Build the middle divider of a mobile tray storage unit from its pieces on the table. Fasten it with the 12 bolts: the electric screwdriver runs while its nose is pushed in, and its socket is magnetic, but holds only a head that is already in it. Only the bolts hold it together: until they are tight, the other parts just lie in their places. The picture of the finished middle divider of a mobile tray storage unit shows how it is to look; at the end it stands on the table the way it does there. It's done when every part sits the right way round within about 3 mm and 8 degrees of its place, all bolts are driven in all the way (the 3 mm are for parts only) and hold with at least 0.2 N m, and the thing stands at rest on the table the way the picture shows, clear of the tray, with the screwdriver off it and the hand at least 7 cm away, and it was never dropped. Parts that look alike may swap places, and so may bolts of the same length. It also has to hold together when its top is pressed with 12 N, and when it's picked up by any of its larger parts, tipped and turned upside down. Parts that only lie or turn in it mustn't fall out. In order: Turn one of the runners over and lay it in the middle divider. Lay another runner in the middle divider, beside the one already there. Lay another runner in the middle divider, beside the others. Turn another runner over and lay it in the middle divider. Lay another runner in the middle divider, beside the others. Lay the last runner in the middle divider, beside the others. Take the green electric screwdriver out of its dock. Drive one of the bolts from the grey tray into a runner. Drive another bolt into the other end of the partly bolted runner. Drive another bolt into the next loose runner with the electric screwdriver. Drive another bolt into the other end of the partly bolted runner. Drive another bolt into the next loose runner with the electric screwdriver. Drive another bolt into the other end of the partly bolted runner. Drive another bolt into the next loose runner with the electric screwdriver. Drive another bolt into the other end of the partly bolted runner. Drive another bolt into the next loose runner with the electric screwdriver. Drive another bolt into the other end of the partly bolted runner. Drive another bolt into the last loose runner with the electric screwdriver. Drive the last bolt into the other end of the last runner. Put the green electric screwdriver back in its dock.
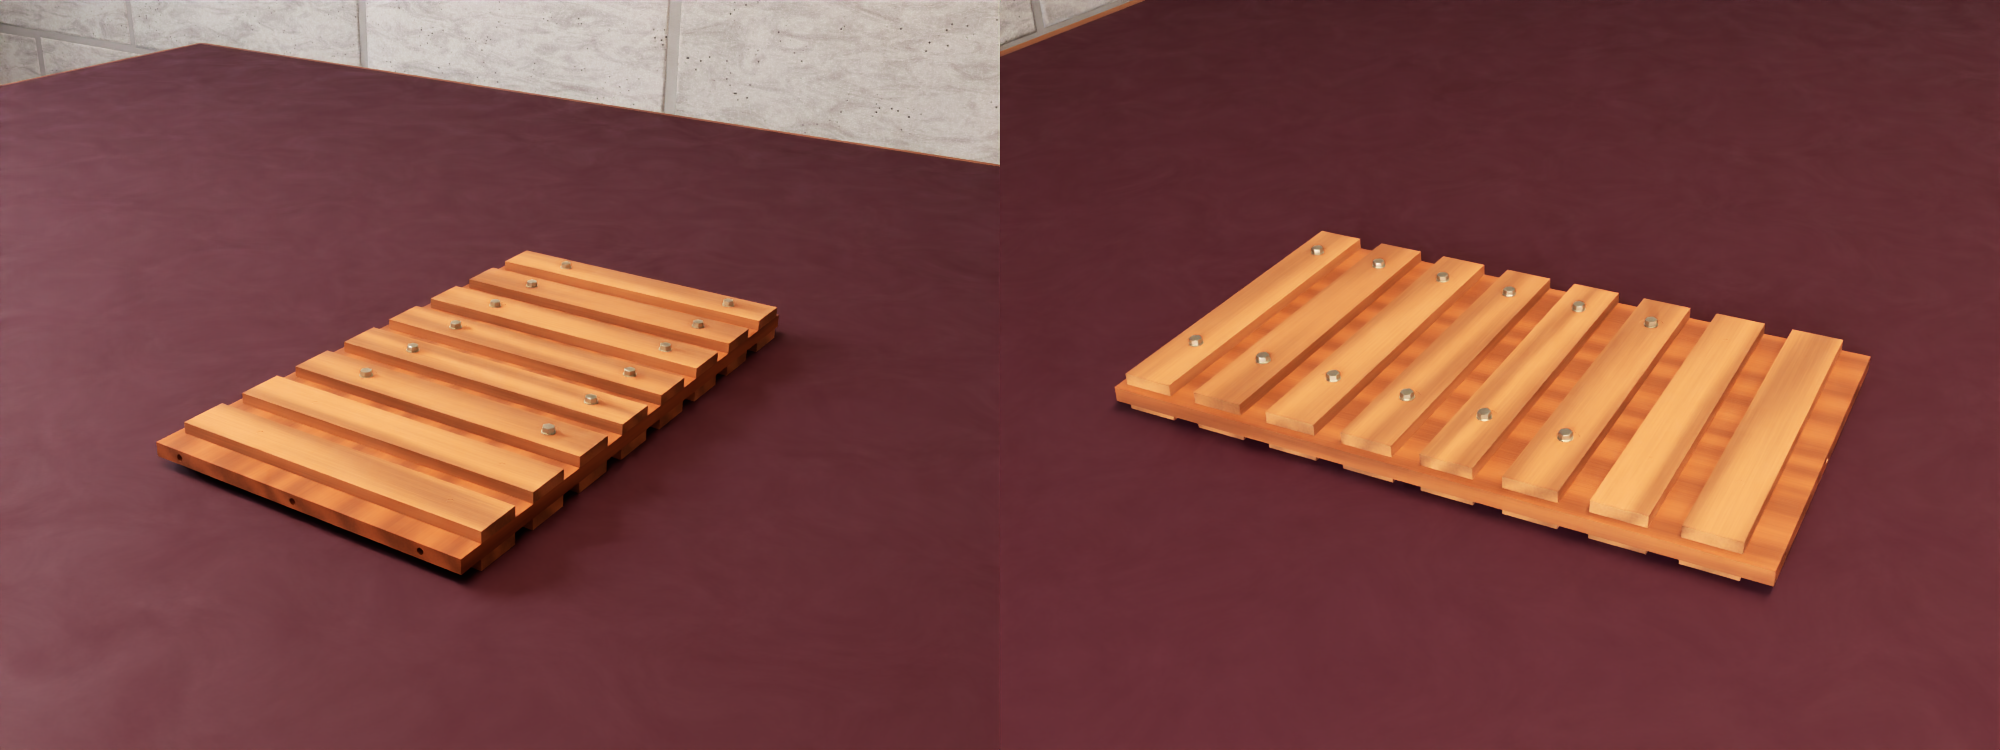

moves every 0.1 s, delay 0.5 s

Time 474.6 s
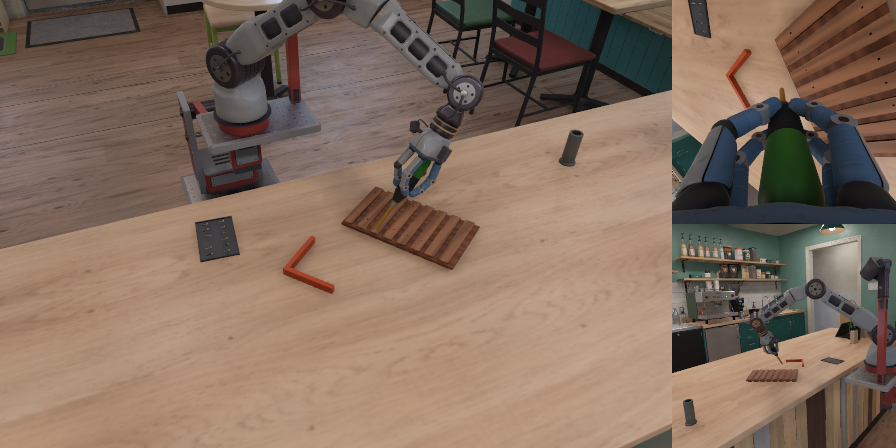C541 R540692500451584477570554547006t520490645i518513646m482512645r482489645e500598562

R453513508518480519500
R453514508518482520500
R452514508518484519500
R451514507518486518500
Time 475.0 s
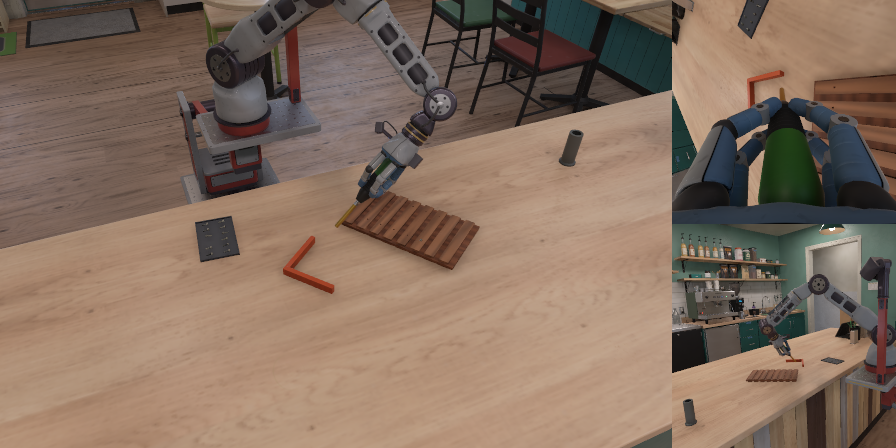C541 R519696504438574474534556576006t520490645i518513646m482512645r482489645e496594563

R452514507516488516500
R456514506514490513500
R462513505511492510500
R468512504508494508500
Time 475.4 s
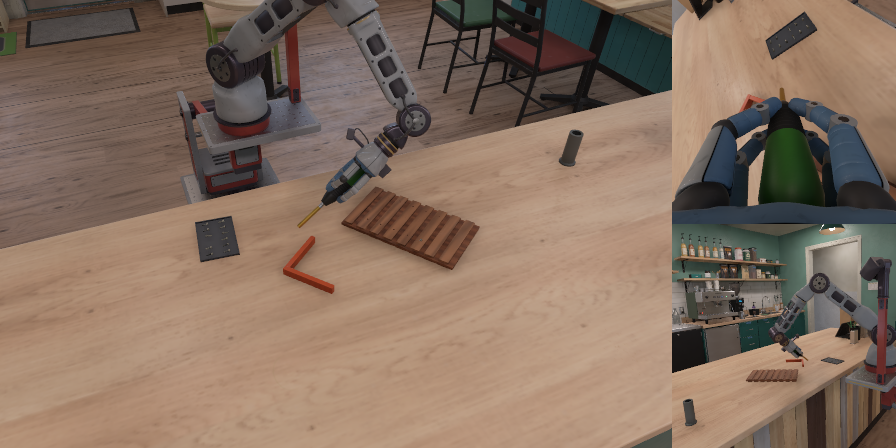C541 R499701507427561471495538592006t520490645i518513646m482512645r482489645e494593562

R477510504506496506500
R485508502504498503500
R491507501502499502500
R493507501502499502500
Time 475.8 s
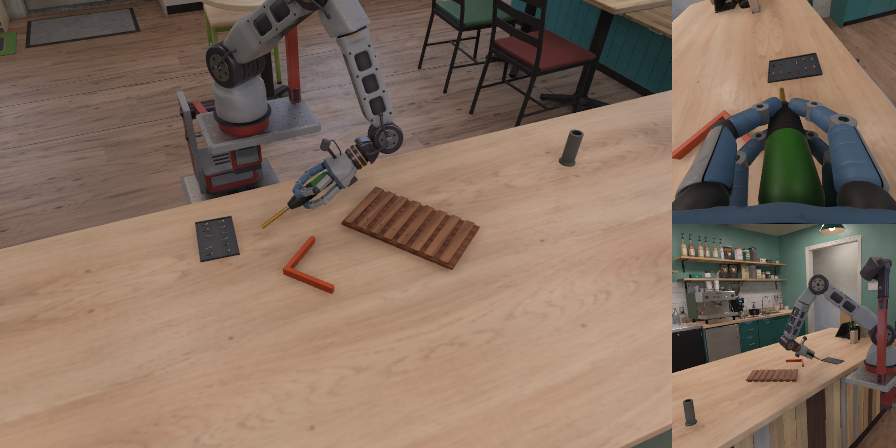C541 R478707509419550469471511595006t520490645i518513646m482512645r482489645e493594558

hold
hold
hold
hold
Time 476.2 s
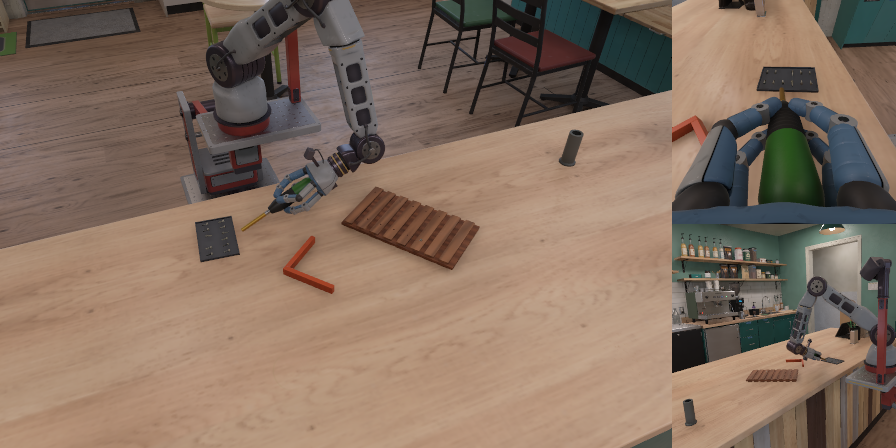C541 R468712511417546468464500593006t520490645i518513646m482512645r482489645e492596554

hold
hold
hold
hold
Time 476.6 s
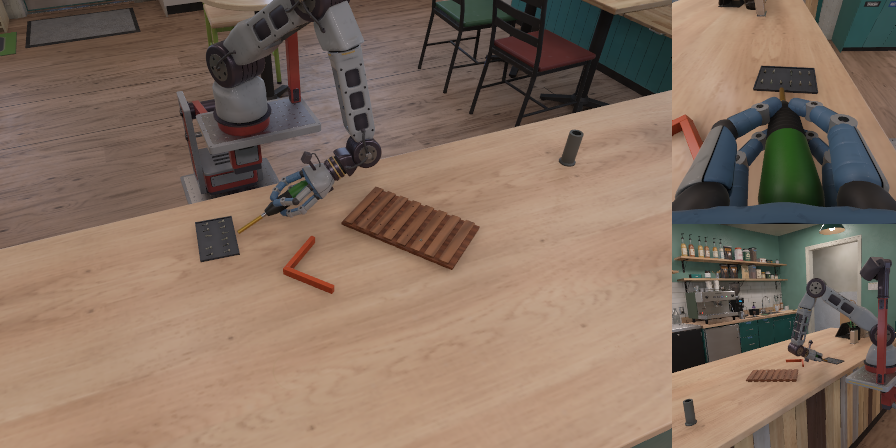C541 R466714511416545469464497593006t520490645i518513646m482512645r482489645e493598553

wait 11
R499500501
R497500501
R495499501500499500500
R494499500
R494500500500498500500r500520491
R495500500
R495500499
R495501498500499500500r500520490
R496503499
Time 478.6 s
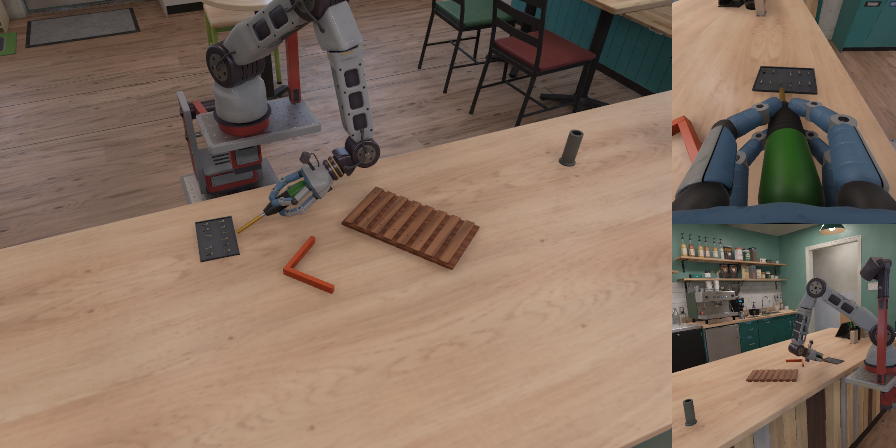C541 R465714511416545468463497593006t520490645i518513646m482512645r482489645e493598553

R497503499
R497503498
R496502498
R496501498
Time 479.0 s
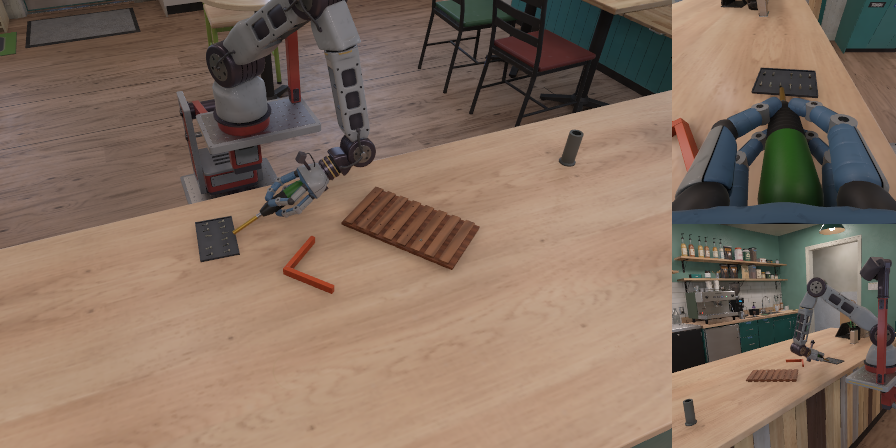C541 R462714511417544466461497592006t520490645i518513646m482512645r482489645e492597552

R495499498
R495499497
R496499497
R497500496
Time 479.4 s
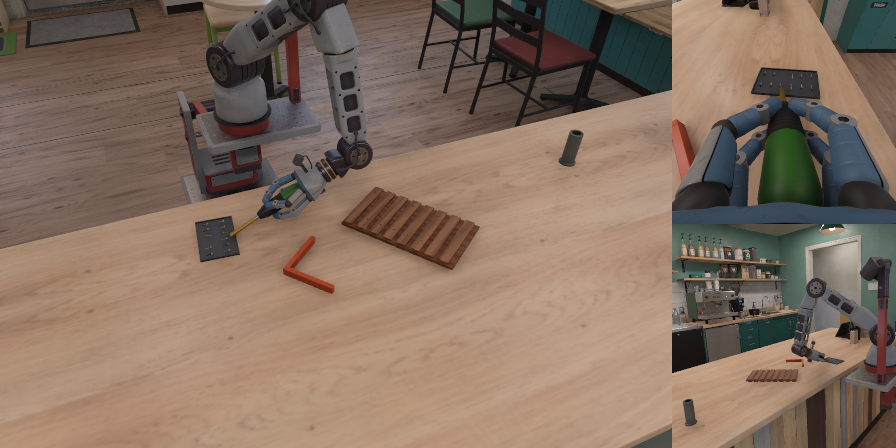C541 R461715510417544466460497592006t520490645i518513646m482512645r482489645e491598551

R496500496
R496500496
R495499497
R495499498
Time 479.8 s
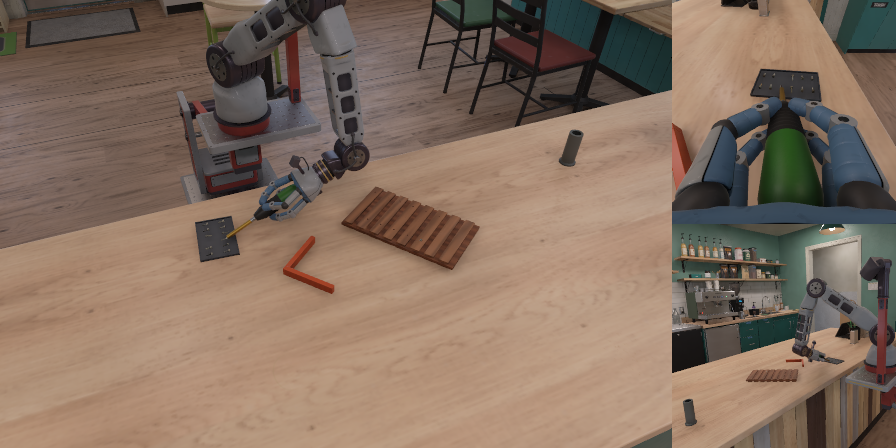C541 R459716509417544466461497592006t520490645i518513646m482512645r482489645e490598550

R495499499
R495499499
R494499498
R494500498
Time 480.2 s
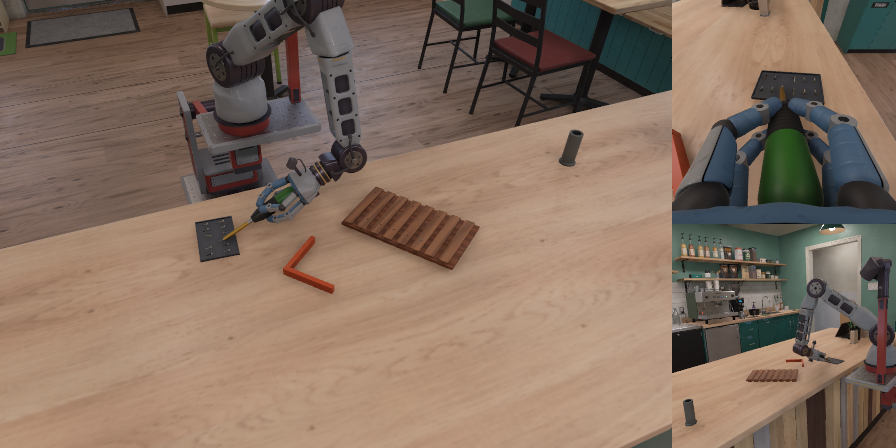C541 R457716507417544466461497592006t520490645i518513646m482512645r482489645e489598549

R495500498
R495499498
R495499498
R495499498
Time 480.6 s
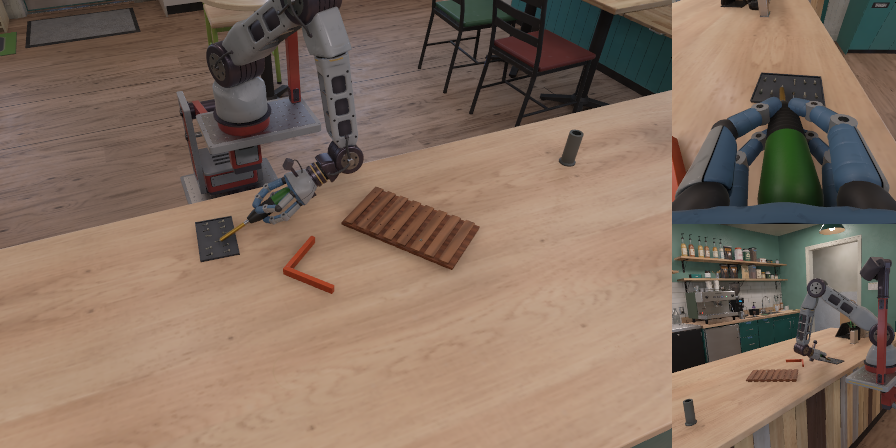C541 R455716506417544466461497592006t520490645i518513646m482512645r482489645e488598548

R495499498
R495499498
R495499498
R495499497
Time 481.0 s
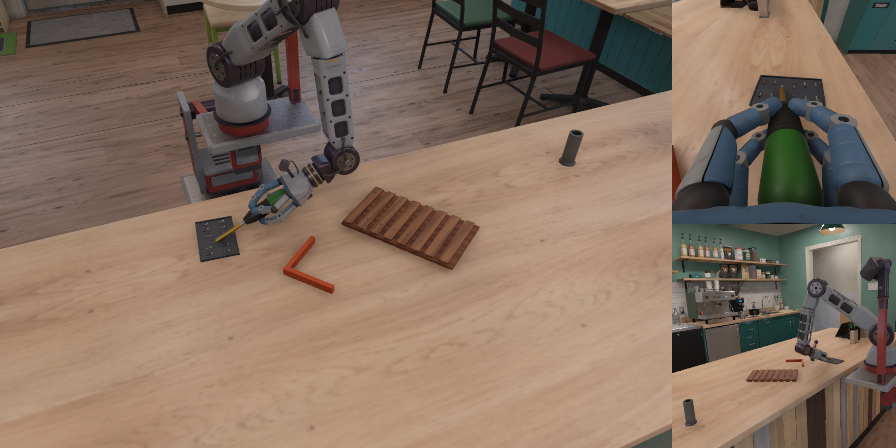C541 R452716505417544466461497592006t520490645i518513646m482512645r482489645e486598547

R495499497
R495499498
R496499499
R497500498
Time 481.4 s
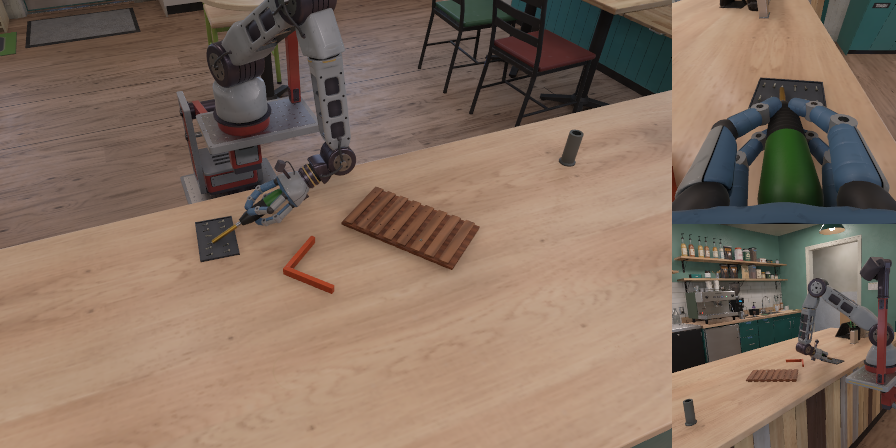C541 R450716504417544466461497592006t520490645i518513646m482512645r482489645e485598546

R498500498
R498499499
R498499500
R498499499
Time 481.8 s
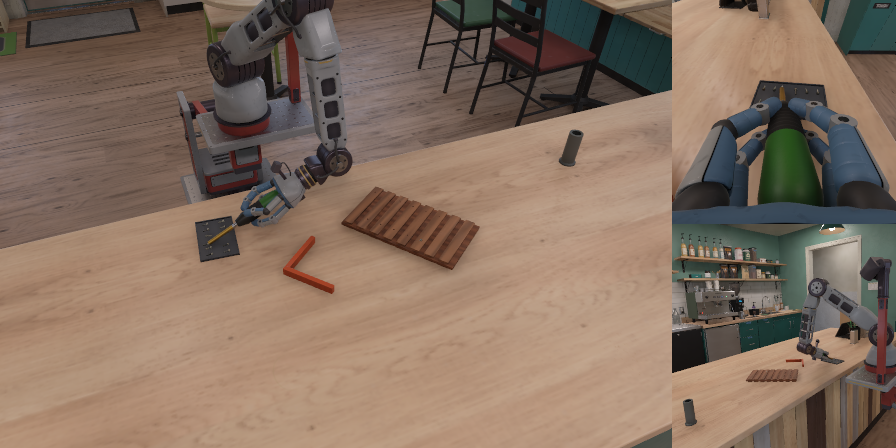C541 R448716503417544466461497592006t520490645i518513646m482512645r482489645e483597545

R498499499
R498499499
R497500499
R497500499
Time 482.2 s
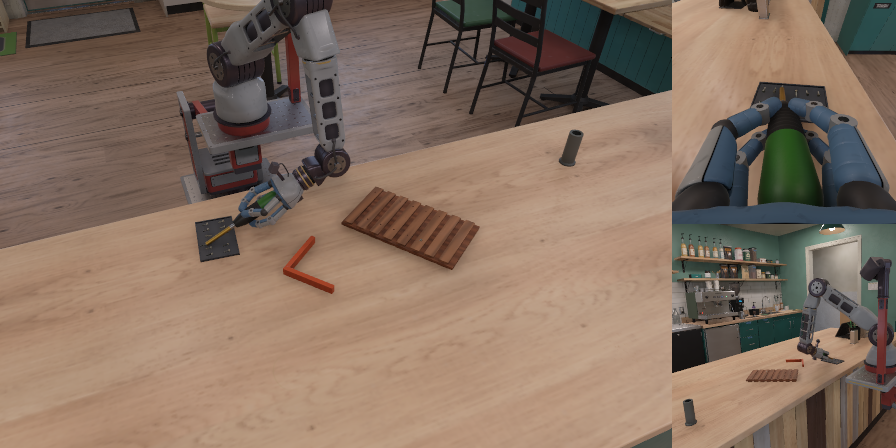C541 R447716503417544466461497592006t520490645i518513646m482512645r482489645e483597544

R501500500
hold
R500500500
hold
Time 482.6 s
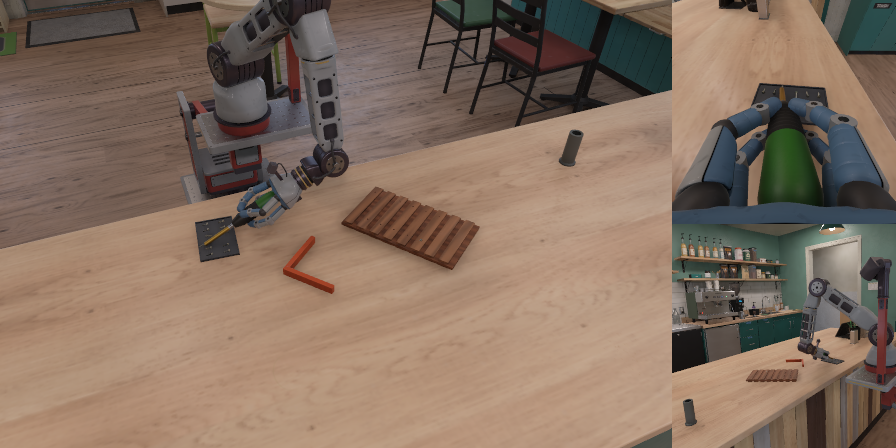C541 R446716502417544466461497592006t520490645i518513646m482512645r482489645e482597544

hold
hold
R499499500
R499497500
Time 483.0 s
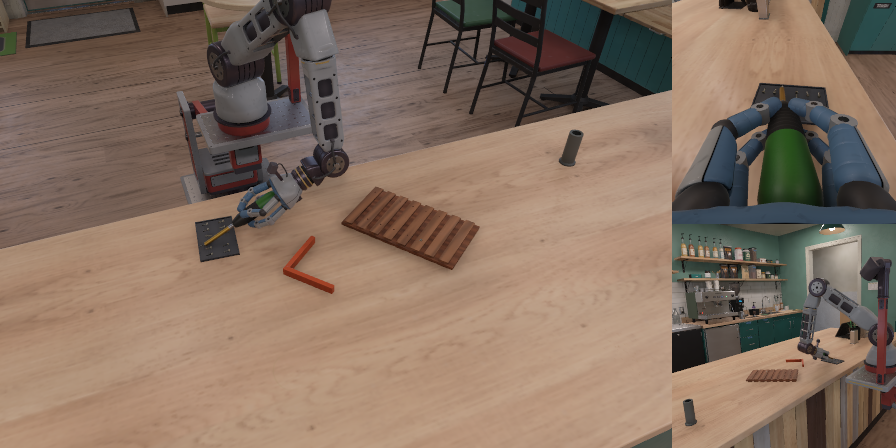C541 R446716502417544466461497592006t520490645i518513646m482512645r482489645e482597543

R499496500
R499497500
R500497500
R501497500
R504497502
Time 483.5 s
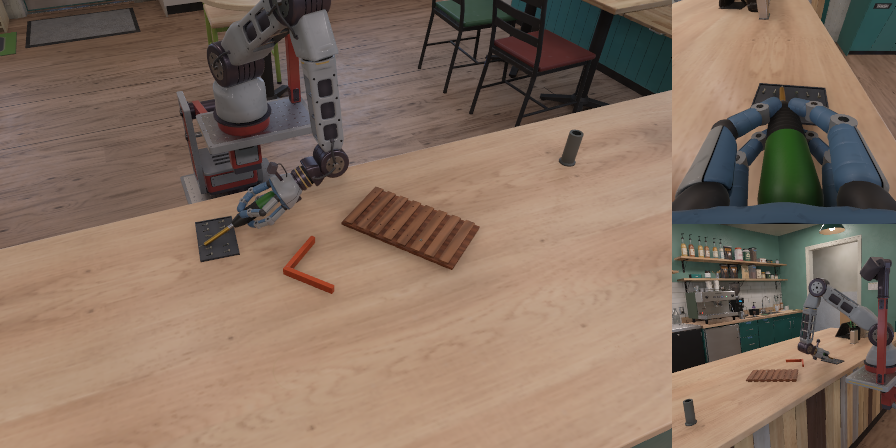C541 R446716502417544466461497592006t520490645i518513646m482512645r482489645e482597544

R508498504
R510498505
R510499505
R508499504
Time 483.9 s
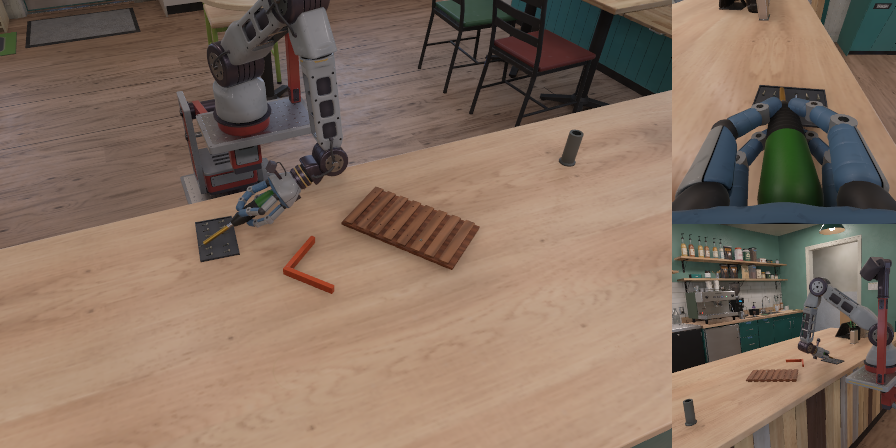C541 R446715502417544466461497592006t520490645i518513646m482512645r482489645e481596544

hold
R501500500
hold
hold
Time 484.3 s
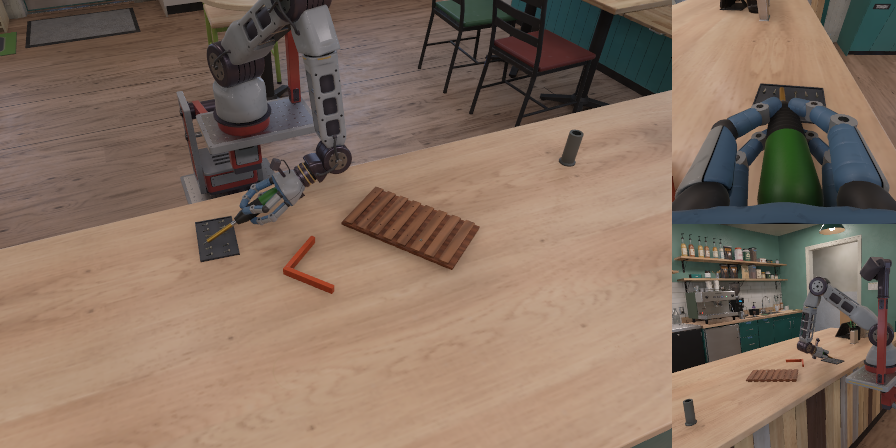C541 R448714504417544466460497592006t520490645i518513646m482512645r482489645e483596546

hold
hold
hold
hold
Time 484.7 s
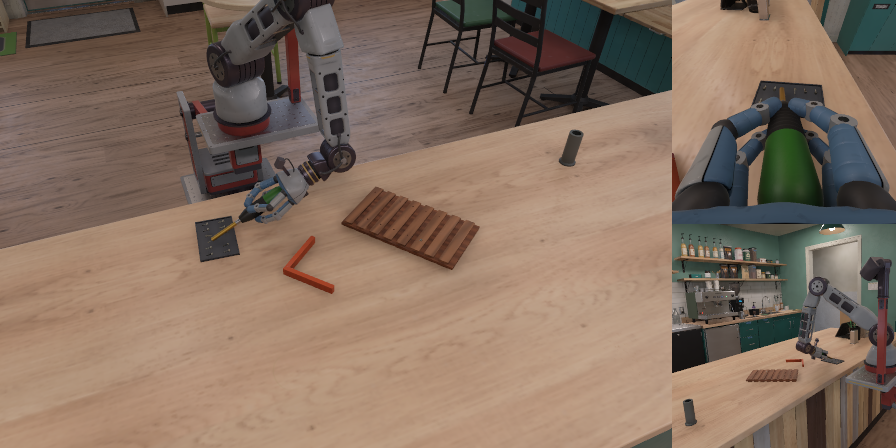C541 R450714505417544466460497592006t520490645i518513646m482512645r482489645e484596547

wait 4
Rr501521490
Rr501521490
Rr501521490
Rr501521490
Rr501521490
Ri501478489r501521490
Ri501478489r501521490
Ri501478489r501521490
R501496501r501521490
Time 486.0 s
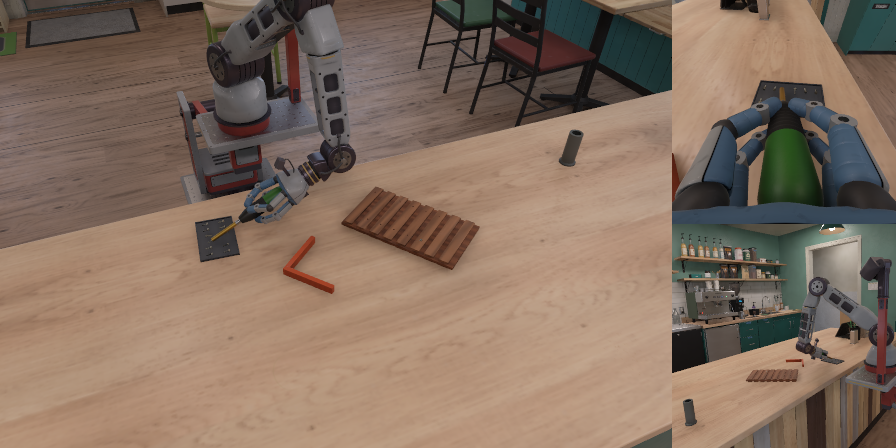C541 R450714504417544466461497592006t520490645i518513646m482512645r482489645e484596547

R502493501r501521490
R505489501500501499500i501478489r501521490
R508486501499501498500i501478489r501521490
R515484502499501496500i501478489r501521490
R523483502499501495500i501478489r501521490
R533482503499502493500i501478489r501521490
R539481504499503491500i501478489r501521490
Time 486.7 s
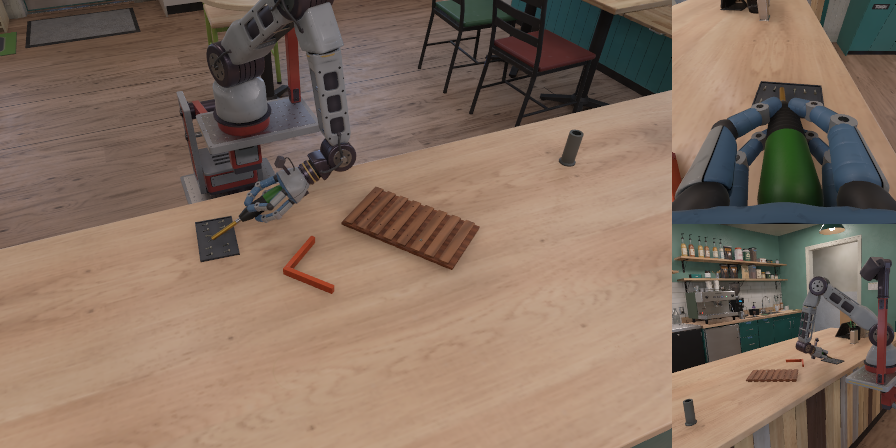C541 R451713505417544466460497592006t520490645i518513646m482512645r482489645e484595547

R545480505498504489500i501478489r501521490
R549480504498505487500i501478489r501521490
R551481504498506486500i501478489r501521490
R550481504499506484500i501478489r501521490
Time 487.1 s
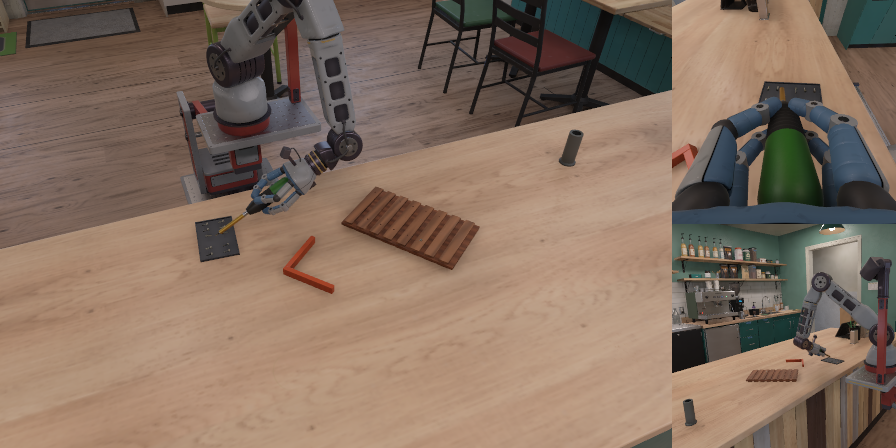C541 R457707505419548466462500592006t520490645i518513646m482512645r482489645e483590553

R549481504499507483500i501478489r501521490
R547482503499508482500i501478489r501521490
R546484502499509482500i501478489r501521490
R544485501499509483500i501478489r501521490
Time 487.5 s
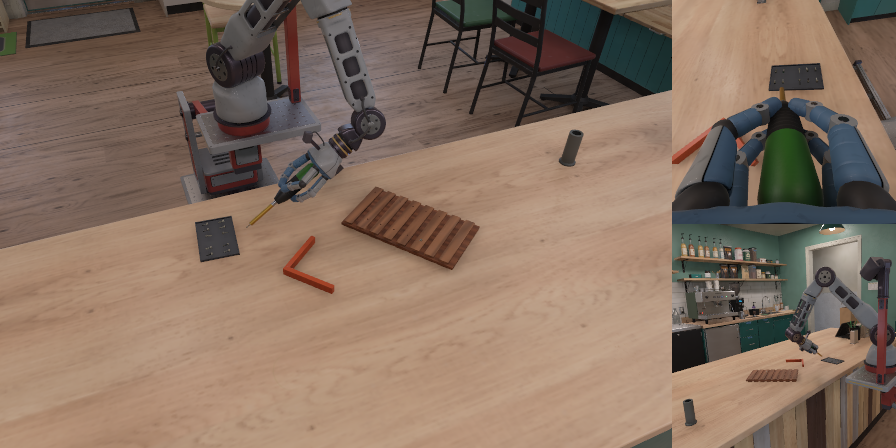C541 R476699508426559469468508594006t521490645i518513646m482512645r482489645e483584562

R542487500500510483500i501478489m501482492r501521490
R541487500501510483500i501478489m501482492r501521490
R541488499501511483500i501478489m501482492r501521490
R542490499502511483500i501478489r501521490
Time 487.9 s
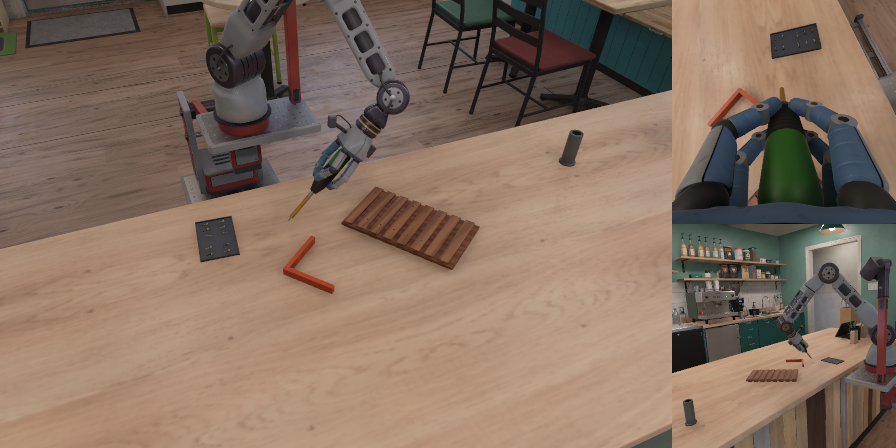C541 R497692510439575475481516597006t521490645i518513646m482512645r482489645e482580567

R543493499502511483500i501478489r501521490
R544494500503511484500i501478489r501521490
R546496501504511484500i501478489r501521490
R548498501504511484500i501478489r501521490
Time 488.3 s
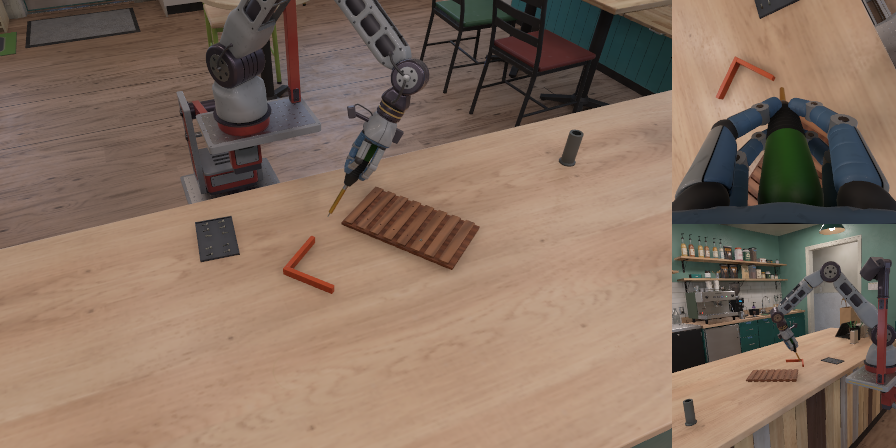C541 R515687511456588483499519598006t521490645i518513646m482512645r482489645e481579569

R548500501504511486500i501478489r501521490
R547502501504510488500i501478489r501521490
R542504502503508490500i501478489r501521490
R536505502503505492500i501478489r501521490
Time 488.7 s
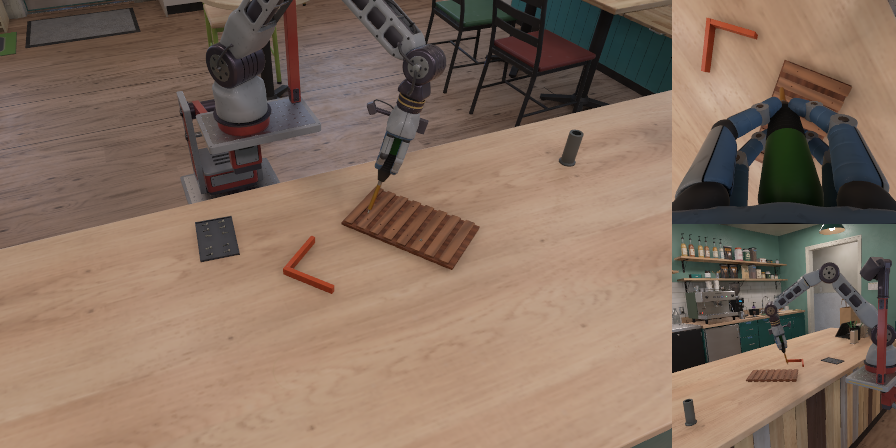C541 R534684511476597491518513597006t521490645i518513646m482512645r482489645e483580568

R526507501502504495500i501478489r501521490
R518507500501503496500i501478489r501521490
R512507500i501478489r501521490
R508507500501501498500i501478489r501521490
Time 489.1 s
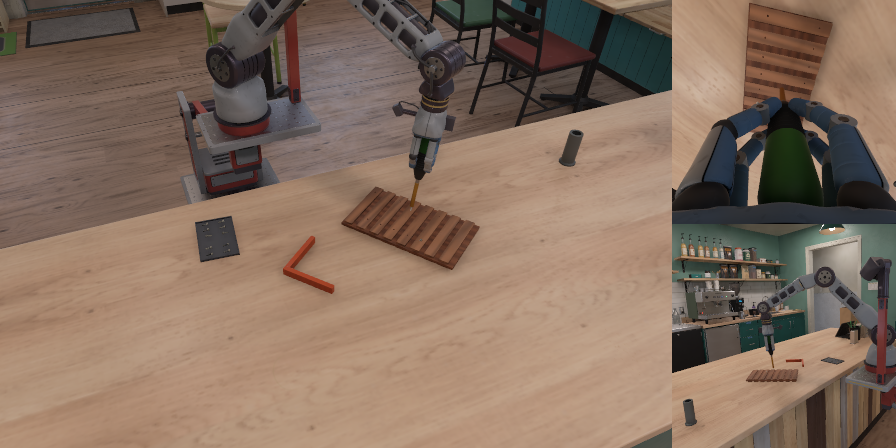C541 R555684512495600499534502594006t521490645i518513646m482512645r482489645e489586565

R504504501i501478489m501482492r501521490
R501500500i501478489m501482492r501521490
Ri501478489m501482492r501521490
Ri501478489m501482492r501521490
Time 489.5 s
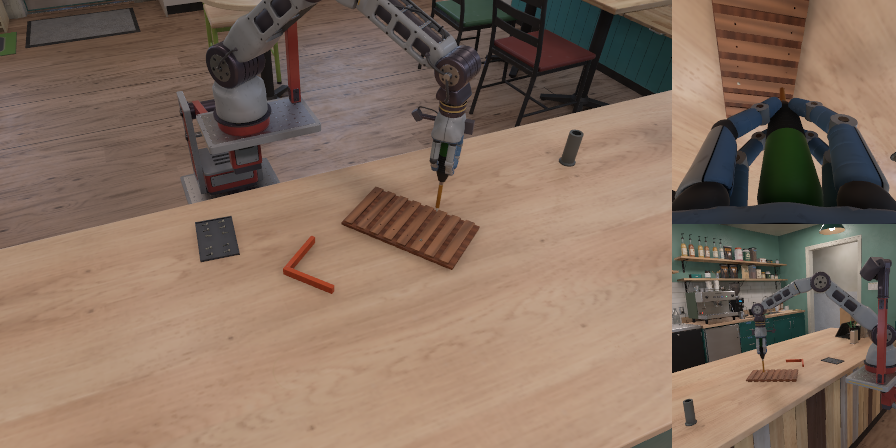C541 R567686513503600502540497591006t521490645i518513646m482512645r482489645e494591563

Ri501478489m501482492r501521490
Ri501478489m501482492r501521490
Ri501478489m501482492r501521490
Ri501478489m501482492r501521490
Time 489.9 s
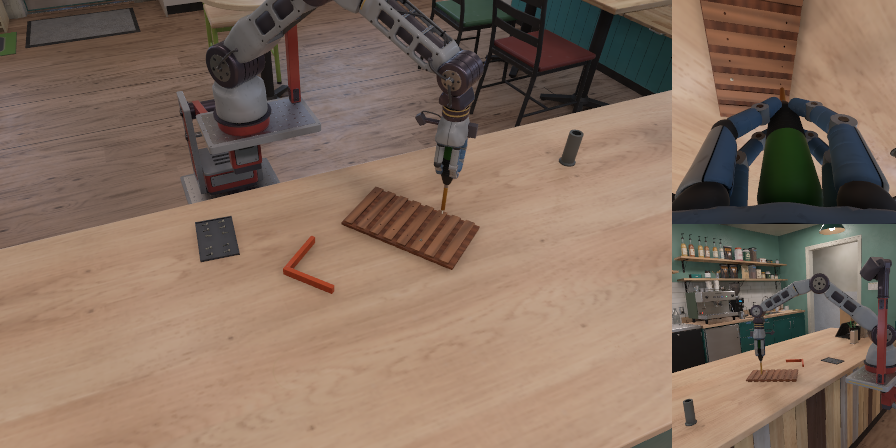C541 R569688513505600503541495591006t521490645i518513646m482512645r482489645e495593562

Ri501478489m501482492r501521490
R498499500i501478489m501482492r501521490
R496500501i501478489m501482492r501521490
R496501501i501478489m501482492r501521490
R497502500i501478489m501482492r501521490
R498502500i501478489m501482492r501521490
R499501500i501478489m501482492r501521490
R500501500i501478489m501482492r501521490
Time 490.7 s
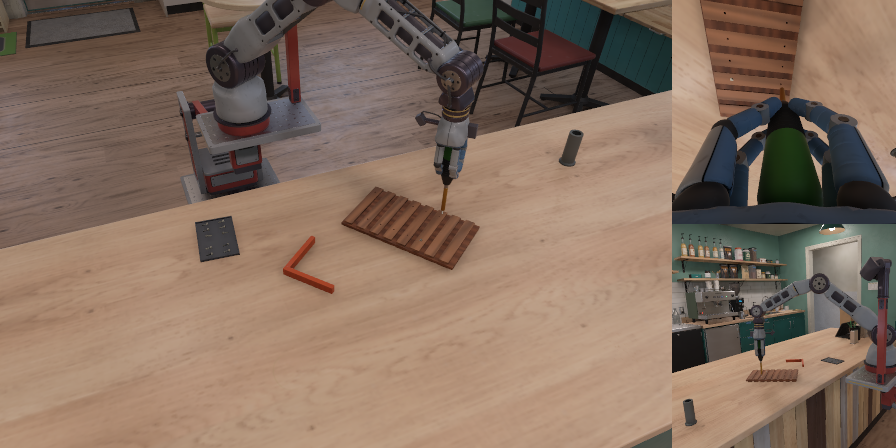C541 R569689513505600503541495591006t521490645i518513646m482512645r482489645e495593562

R500501500i501478489m501482492r501521490
R500502500t497513494i501478489m501482492r501521490
R500502500i501478489m501482492r501521490
R499502500i501478489m501482492r501521490
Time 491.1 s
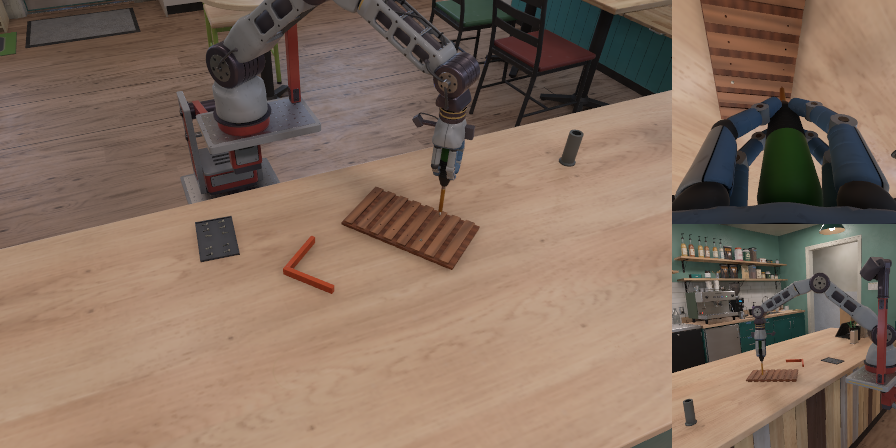C541 R568690513505600503541495591006t521490645i518513646m482512645r482489645e494592562

R499501500i501478489m501482491r501521490
R500501500i501478489m501482491r501521490
R500502500i501478489m501482491r501521490
R500502500i501478489m501482491r501521490
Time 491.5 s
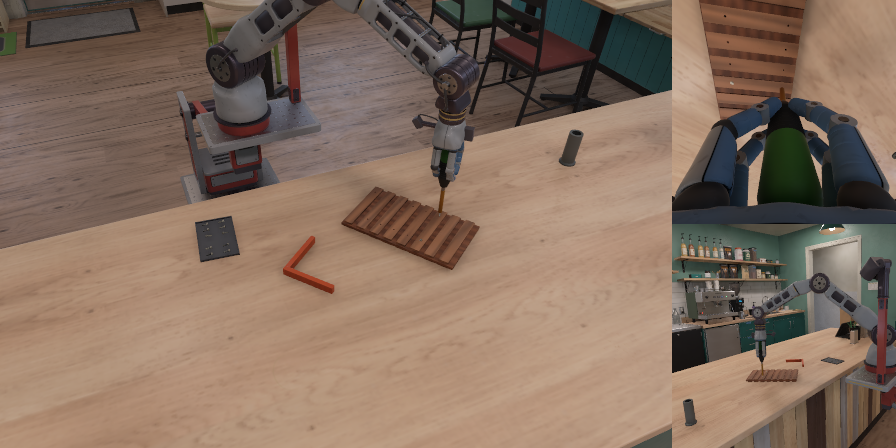C541 R568691513505600503541495591006t521490645i518513646m482512645r482489645e495592562

R500502500i501478489m501482491r501521490
R500502500i501478489m501482492r501521490
R500499500i501478489m501482491r501521489
Ri501478489m501482491r501521489
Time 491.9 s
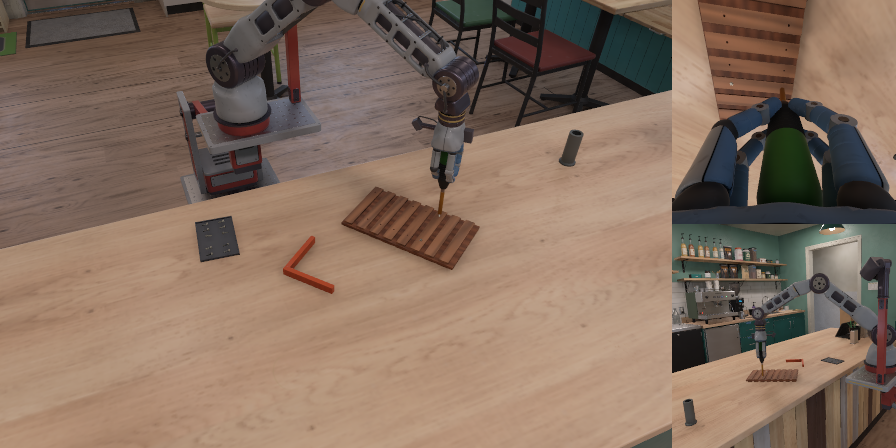C541 R568692513505600503541495591006t520490645i518513646m482512645r482489645e495593562

Ri501478489m501482491r501521489
Ri501478489m501482491r501521490
Ri501478489m501482491r501521490
Ri501478489m501482492r501521490
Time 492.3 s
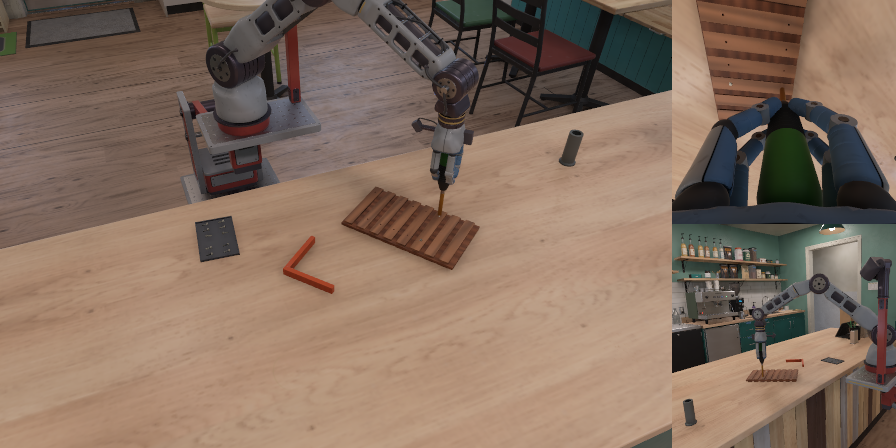C541 R568693513505600503541495591006t520490645i518513646m482512645r482489645e495593562

Ri501478489m501482492r501521490
Ri501478489m501482492r501521490
R500501500i501478489m501482491r501521490
R500502500t498513493i501478489m501482491r501521490
R500504500i501478489m501482491r501521489
Ri501478489m501482491r501521489
R500504500i501478489m501482491r501521489
Ri501478489m501482492r501521490
R500504500i501478489m501482492r501521490
R500504500i501478489m501482492r501521490
Ri501478489m501482492r501521490
R499504500i501478489m501482492r501521490
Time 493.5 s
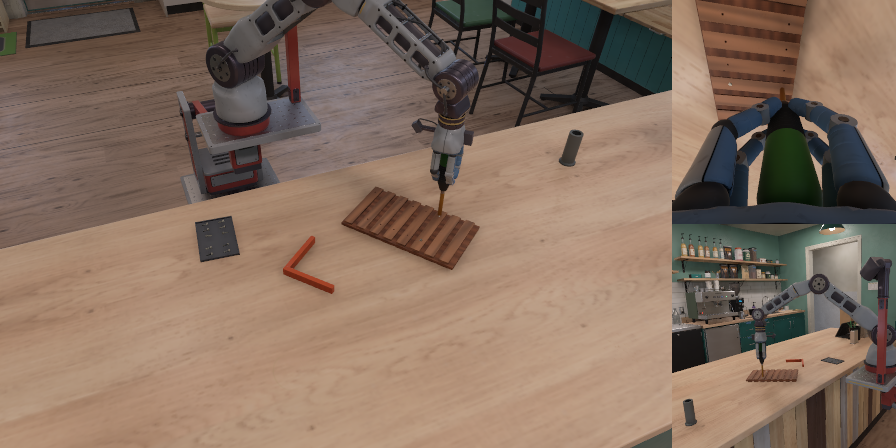C541 R568693513505600503541495591006t521491645i518513646m482512645r482489645e495593562

R499505500i501478489m501482492r501521490
Ri501478489m501482492r501521490
Ri501478489m501482492r501521490
Ri501478490m501482492r501521490
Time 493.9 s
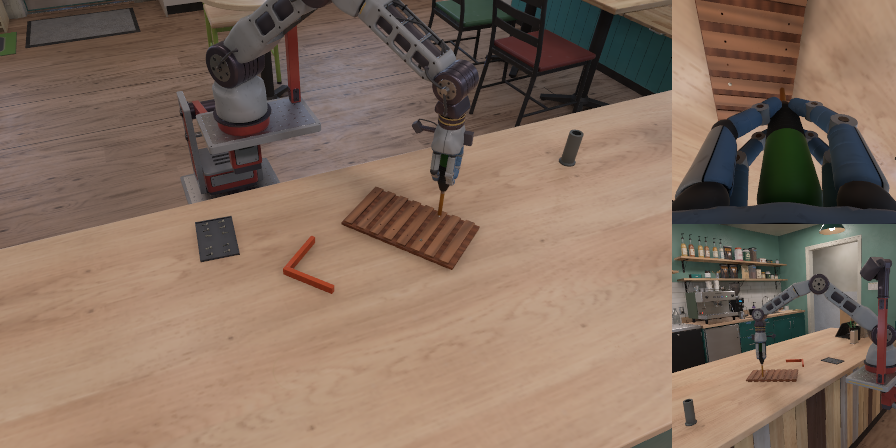C541 R568694513505600503541495591006t521491645i518513646m482512645r482489645e495594562

Ri501478490m501482492r501521490
R500505500i501478490m501482492r501521490
Ri501478489m501482492r501521490
Ri501478490m501482492r501521490
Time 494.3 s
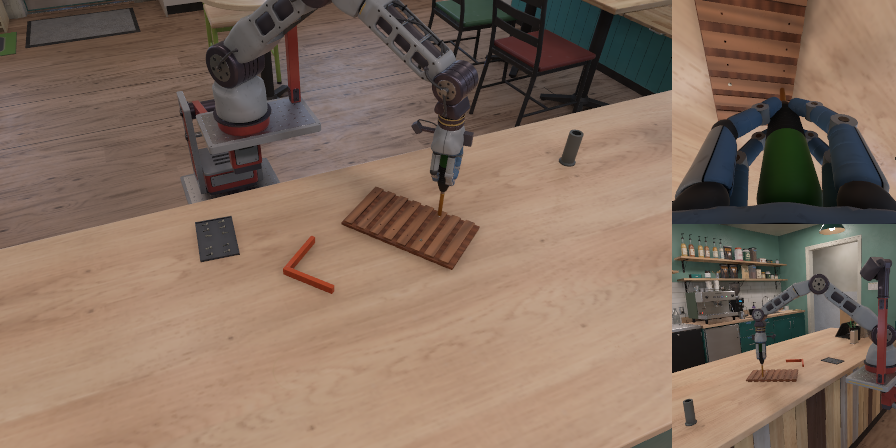C541 R568694513505600503541495591006t521491645i518513646m482512645r482489645e495594562

Ri501478490m501482492r501521490
Ri501478490m501482492r501521490
Ri501478490m501482492r501521490
R500505500i501478490m501482492r501521490
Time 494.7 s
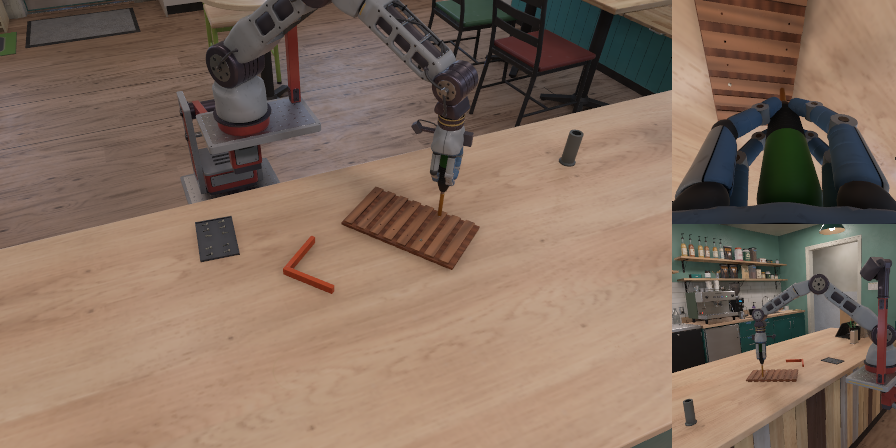C541 R568694513505600503541495591006t521491645i518513646m482512645r482489645e495594561

Ri501478489m501482491r501521489
Ri501478490m501482492r501521490
Ri501478490m501482492r501521490
R499505500i501478490m501482492r501521490
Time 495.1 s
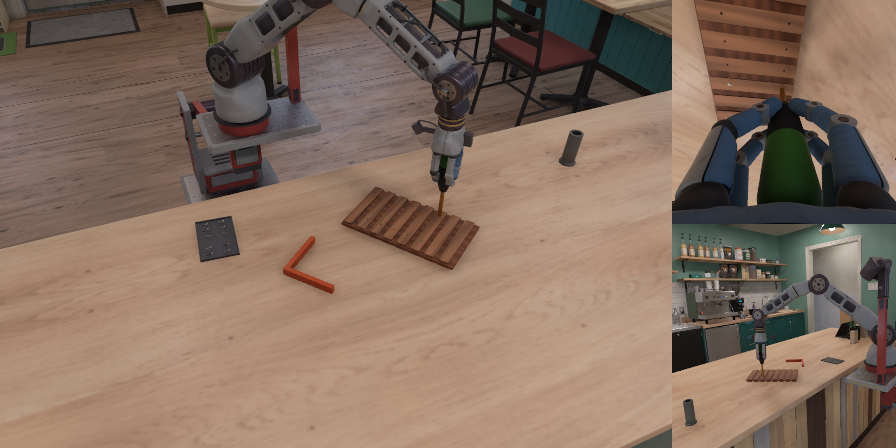C541 R568694513505600504541495591006t521491645i518513646m482512645r482489645e495594561

Ri501478490m501482492r501521490
Ri501478490m501482492r501521490
Ri501478490m501482492r501521490
Ri501478490m501482492r501521490
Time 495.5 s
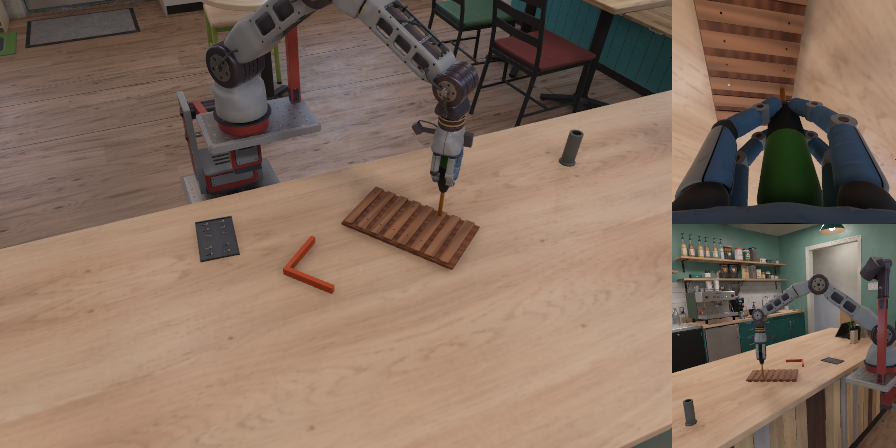C541 R568694513505600504541495591006t521491645i518513646m482512645r482489645e496594561

Ri501478489m501482491r501521489
R500505500i501478489m501482491r501521489
Ri501478490m501482492r501521490
Ri501478490m501482492r501521490
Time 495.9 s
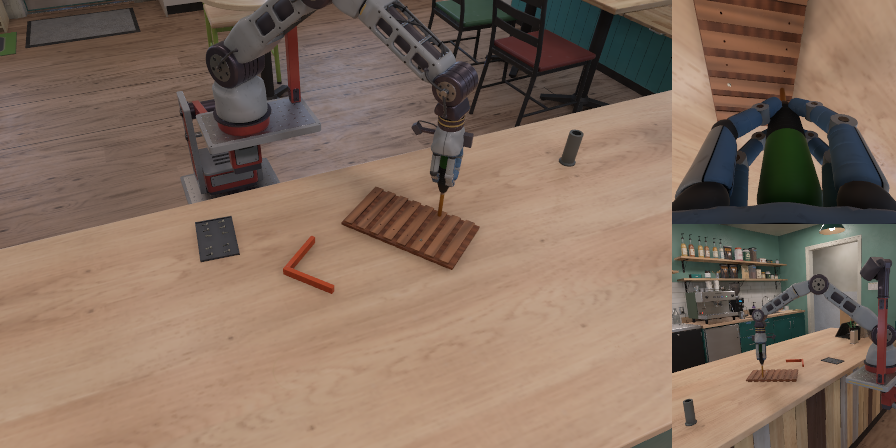C541 R568695513505600504541495591006t521491645i518513646m482512645r482489645e495594561

Ri501478490m501482492r501521490
Ri501478490m501482492r501521490
R499505500i501478490m501482492r501521490
Ri501478490m501482492r501521490
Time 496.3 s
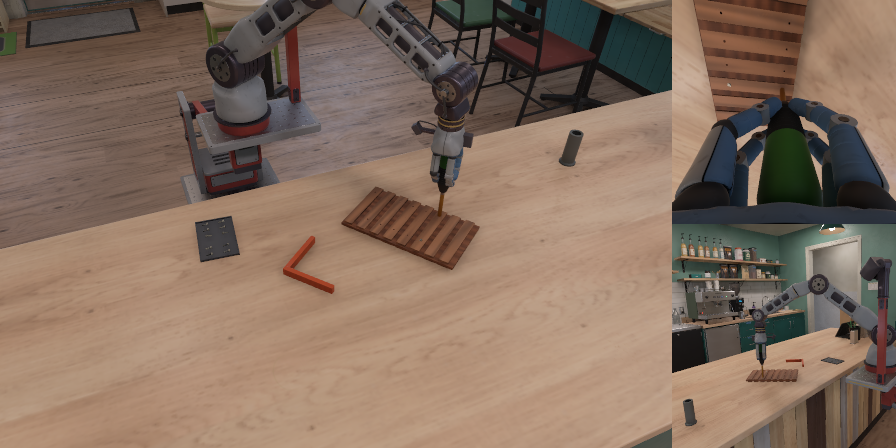C541 R568695513505600504541495591006t521491645i518513646m482512645r482489645e496594561

Ri501478490m501482492r501521490
Ri501478490m501482492r501521490
Ri501478490m501482492r501521490
R500505500i501478490m501482492r501521490
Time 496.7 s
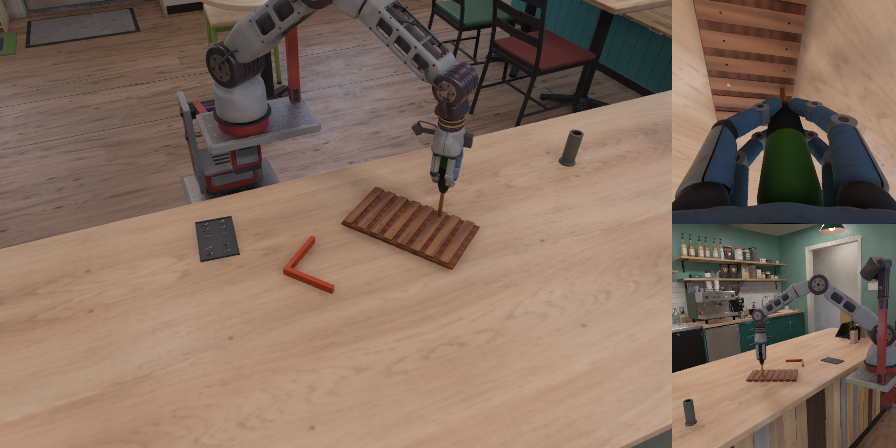C541 R568695513505600504541495591006t521491645i518513646m482512645r482489645e496594561

Ri501478490m501482492r501521490
Ri501478490m501482492r501521490
Ri501478489m501481491r501520490
Ri501478489m501481491r501520490
